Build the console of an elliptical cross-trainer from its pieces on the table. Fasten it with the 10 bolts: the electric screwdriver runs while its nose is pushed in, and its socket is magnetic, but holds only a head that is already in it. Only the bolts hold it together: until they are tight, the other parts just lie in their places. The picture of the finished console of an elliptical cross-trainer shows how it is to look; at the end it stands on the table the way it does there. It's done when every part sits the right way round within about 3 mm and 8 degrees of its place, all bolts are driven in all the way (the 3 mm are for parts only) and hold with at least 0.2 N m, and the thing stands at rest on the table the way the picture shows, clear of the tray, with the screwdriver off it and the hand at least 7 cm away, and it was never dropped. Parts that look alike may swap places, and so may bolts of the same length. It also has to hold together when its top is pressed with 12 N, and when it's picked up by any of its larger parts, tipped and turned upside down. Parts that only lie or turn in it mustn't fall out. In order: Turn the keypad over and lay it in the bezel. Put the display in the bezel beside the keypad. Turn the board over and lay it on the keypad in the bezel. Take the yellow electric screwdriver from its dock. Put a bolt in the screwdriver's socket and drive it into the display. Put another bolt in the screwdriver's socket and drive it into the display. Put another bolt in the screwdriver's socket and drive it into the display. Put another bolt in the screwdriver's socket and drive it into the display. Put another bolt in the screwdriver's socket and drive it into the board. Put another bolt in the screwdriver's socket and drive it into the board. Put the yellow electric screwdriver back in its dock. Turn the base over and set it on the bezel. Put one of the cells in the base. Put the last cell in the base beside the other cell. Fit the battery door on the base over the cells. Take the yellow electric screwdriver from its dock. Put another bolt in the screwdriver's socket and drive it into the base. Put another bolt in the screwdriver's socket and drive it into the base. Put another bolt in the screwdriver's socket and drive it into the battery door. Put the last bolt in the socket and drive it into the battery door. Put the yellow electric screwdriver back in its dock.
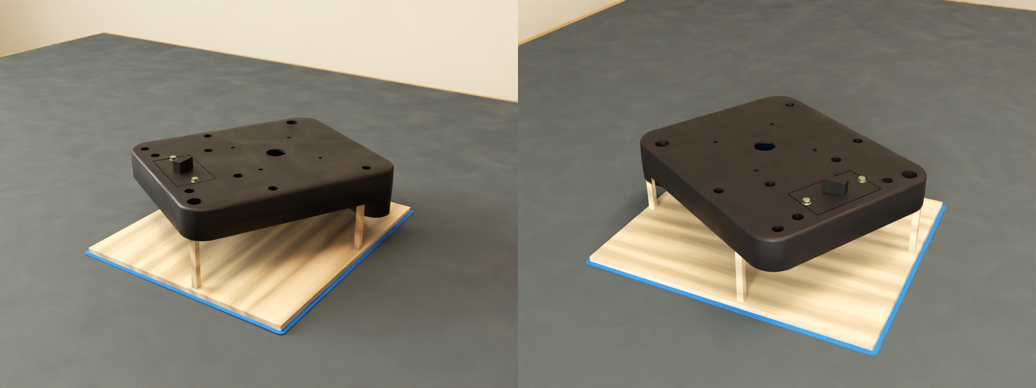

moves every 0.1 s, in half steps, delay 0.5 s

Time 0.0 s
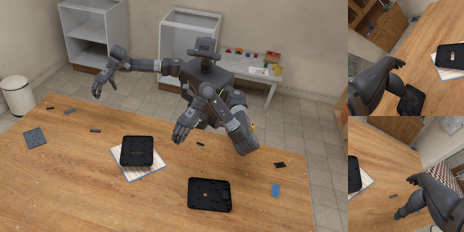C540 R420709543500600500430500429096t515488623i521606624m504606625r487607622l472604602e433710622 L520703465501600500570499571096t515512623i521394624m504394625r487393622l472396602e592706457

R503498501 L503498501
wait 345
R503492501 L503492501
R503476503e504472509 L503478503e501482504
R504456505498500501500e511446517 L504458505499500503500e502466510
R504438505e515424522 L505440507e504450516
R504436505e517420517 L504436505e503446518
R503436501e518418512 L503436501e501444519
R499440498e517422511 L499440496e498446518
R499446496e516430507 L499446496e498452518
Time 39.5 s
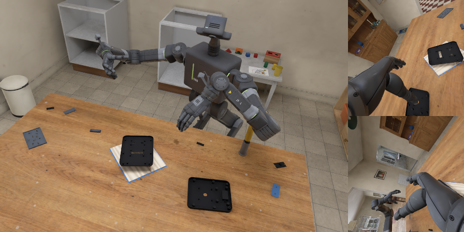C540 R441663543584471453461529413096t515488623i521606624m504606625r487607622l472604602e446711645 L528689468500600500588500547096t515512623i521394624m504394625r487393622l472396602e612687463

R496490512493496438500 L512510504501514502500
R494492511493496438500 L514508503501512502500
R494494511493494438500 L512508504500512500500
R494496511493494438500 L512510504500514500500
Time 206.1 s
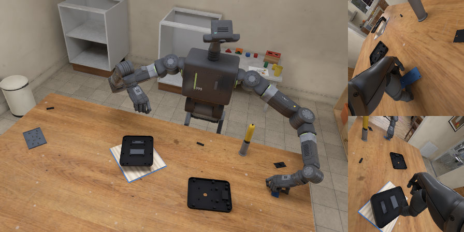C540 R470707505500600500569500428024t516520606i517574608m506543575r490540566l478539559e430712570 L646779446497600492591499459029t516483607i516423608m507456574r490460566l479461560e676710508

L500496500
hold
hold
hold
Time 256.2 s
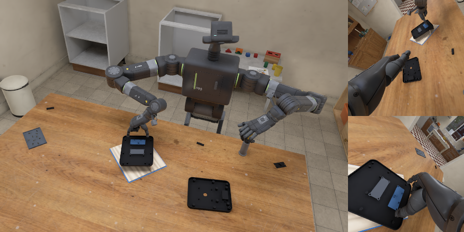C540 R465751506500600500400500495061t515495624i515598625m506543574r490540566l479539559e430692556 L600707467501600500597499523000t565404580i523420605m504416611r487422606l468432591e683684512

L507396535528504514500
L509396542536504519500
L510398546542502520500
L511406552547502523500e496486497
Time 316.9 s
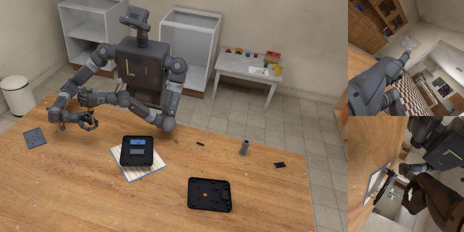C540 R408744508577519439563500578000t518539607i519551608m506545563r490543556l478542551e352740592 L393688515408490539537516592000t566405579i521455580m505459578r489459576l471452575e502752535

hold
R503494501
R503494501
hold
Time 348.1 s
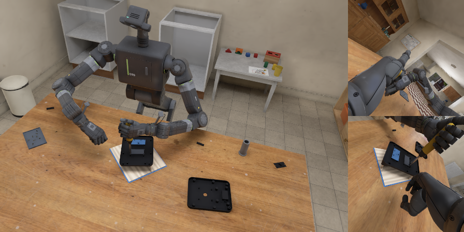C540 R413755493500600500596500474004t517533607i518561608m507544574r490540566l479539559e354720563 L445713492412489546544516588000t566405579i521455580m505459577r489459576l471452575e548751544

hold
hold
L503508501
hold
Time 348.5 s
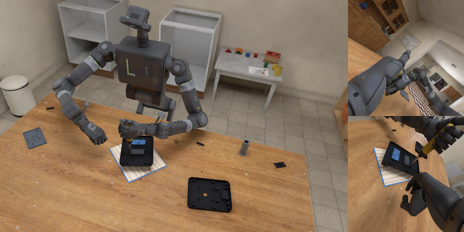C540 R413755493500600500596500474004t517533607i518561608m507544574r490540566l479539559e354720563 L444714492412489546544516588000t566405579i521455580m505459577r489459576l471452575e548751544

hold
hold
L500508500
hold
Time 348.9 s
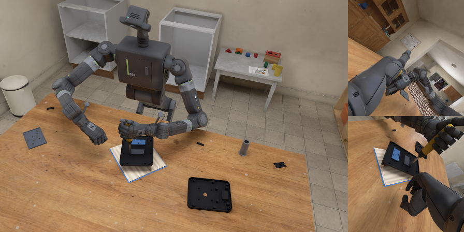C540 R413755493500600500596500474004t517533607i518561608m507544574r490540566l479539559e354720563 L444714492412489546544516588000t566405579i521455580m505459577r489459576l471452575e548751544

hold
L501508502
hold
hold
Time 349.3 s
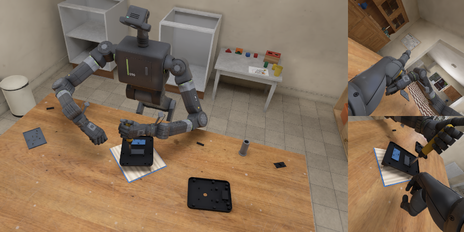C540 R413755493500600500596500474004t517533607i518561608m507544574r490540566l479539559e354720563 L445714492412489546544516588000t566405579i521455580m505459577r489459576l471452575e548751544

hold
L500508500
hold
hold
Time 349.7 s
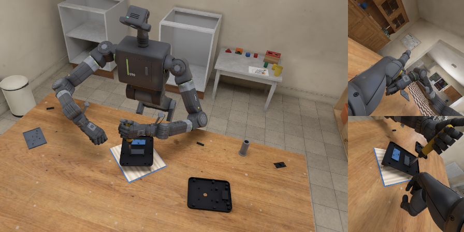C540 R413755493500600500596500474004t517533607i518561608m507544574r490540566l479539559e354720563 L444714492412489546544516588000t566405579i521455580m505459577r489459576l471452575e548751544

L501508502
hold
hold
hold
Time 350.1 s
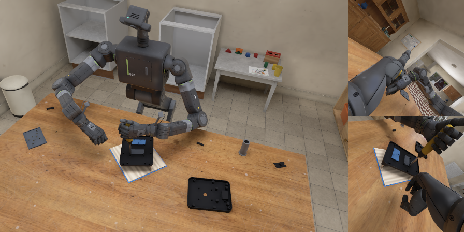C540 R413755493500600500596500474004t517533607i518561608m507544574r490540566l479539559e354720563 L444714492412489546544516588000t566405579i521455580m505459577r489459576l471452575e548751544

L500508500
hold
hold
L503508501
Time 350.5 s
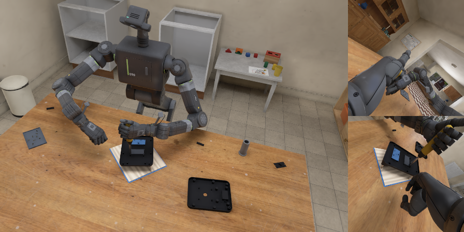C540 R413755493500600500596500474004t517533607i518561608m507544574r490540566l479539559e354720563 L444714492412490546544516588000t566405579i521455580m505459577r489459576l471452575e548751544

hold
hold
L500508500
hold
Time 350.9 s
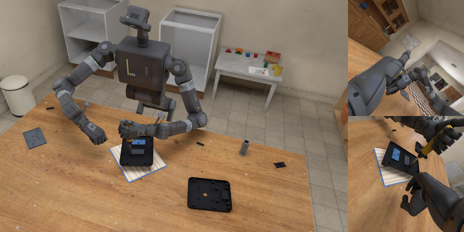C540 R413755493500600500596500474004t517533607i518561608m507544574r490540566l479539559e354720563 L444714492412489546544516588000t566405579i521455580m505459577r489459576l471452575e548751544

hold
hold
L501508502
Ll500501498
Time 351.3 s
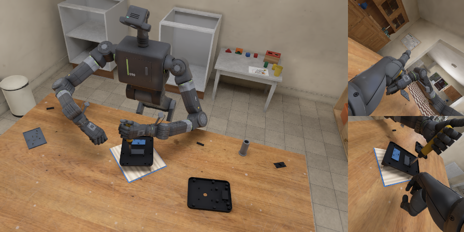C540 R413755493500600500596500474004t517533607i518561608m507544574r490540566l479539559e354720563 L445715492412489546544516588000t566405579i521455580m505459577r489459576l471452575e548751544

hold
hold
hold
hold
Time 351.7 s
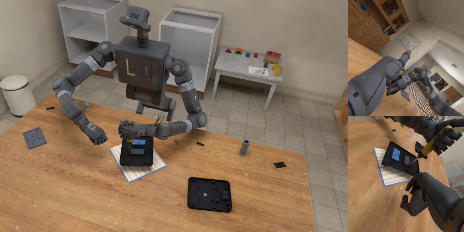C540 R413755493500600500596500474004t517533607i518561608m507544574r490540566l479539559e354720563 L444715492412490546544517588000t566405579i521455580m505459578r489459577l471452575e548751544

hold
Le421554547
hold
hold
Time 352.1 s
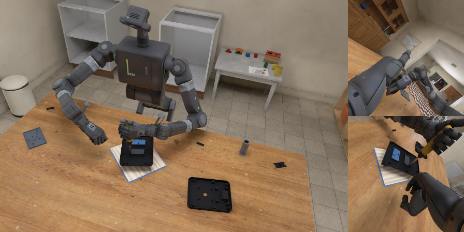C540 R413755493500600500596500474004t517533607i518561608m507544574r490540566l479539559e354720563 L444715492412490546544517588000t566405579i521455580m505459577r489459576l471452575e548751544

hold
hold
hold
L501510502
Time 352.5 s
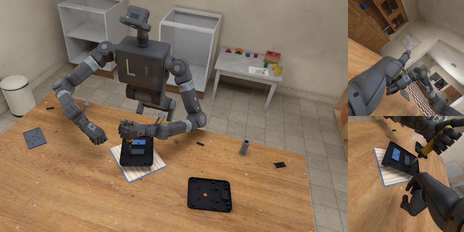C540 R414755493500600500596500474004t517533607i518561608m507544574r490540566l479539559e354720563 L445714492412489547544517588000t566405579i521455580m505459577r489459576l471453575e538758550

L501508502
hold
hold
hold
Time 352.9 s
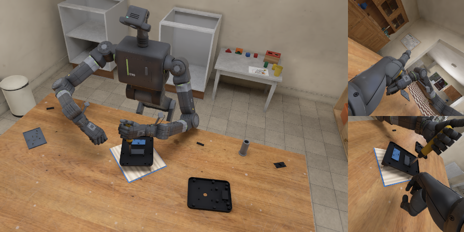C540 R413755493500600500596500474004t517533607i518561608m507544574r490540566l479539559e354720563 L444715492412489546544517588000t566405579i521455580m505459577r489459576l471453575e538758550

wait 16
L501480502
L502438504
L502412504
L502408504
R487500505500504500500 L500432504
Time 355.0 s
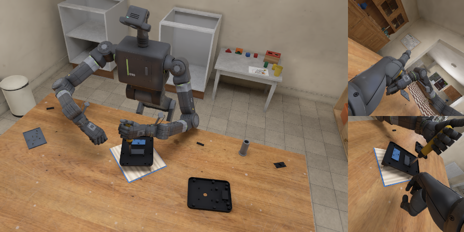C540 R413755493500600500596500474004t517533607i518561608m507544574r490540566l479539559e354720563 L444715492412490546544517588000t566405579i521455580m505459577r489459576l471453575e538758550

R468502508500508500500e481494519 L500452504
R443506512500514500500 L499468503
R423506517500518500500 L500476500
R407510521500522500500 L501482502
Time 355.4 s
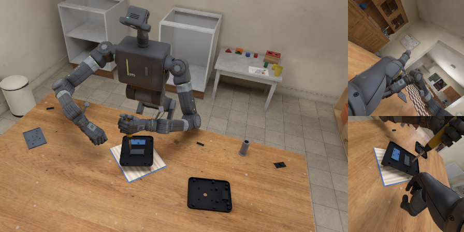C540 R414755493500600500596500474004t517533607i518561608m507544574r490540566l479539559e354720563 L445702492412489546544516588000t566405579i521455580m505459577r489459576l471453575e541754543

R400512522500524500500 L501490502
R396514522500526500500
R393514521500526500500
R392512519500524500500
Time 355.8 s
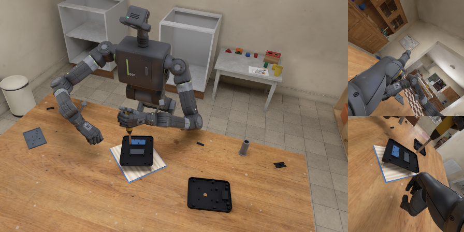C540 R404756495500600500594500466004t517533607i518561608m507544574r490540566l479539559e349719569 L445695492412488546544516588000t566405579i521455580m505459577r489459576l471453575e541751539

R391510520500524500500e469480556
R394508523500526500500
R390510528501526502500
R394510527500526500500
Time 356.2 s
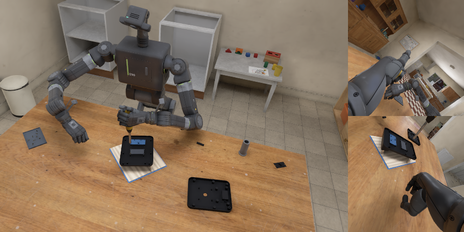C540 R384759499500600500587500451004t517533607i518561608m507544574r490540566l479539559e341718581 L445694492412488546544516588000t566405579i521455580m505459577r489459576l471453575e541750538

R394512523500524500500
R395512520500526500500
R395512520501526502500
R396510522499526503500
